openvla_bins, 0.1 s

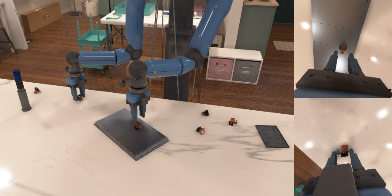R -370 -9 1427, 0 86 52, -57 43 -70, 42. L -38 78 1151, 0 85 52, 75 -34 56, 34. Camera 747, 0 -85 -52

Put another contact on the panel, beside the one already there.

128 128 128 128 128 128 74 128 128 128 128 128 128 92
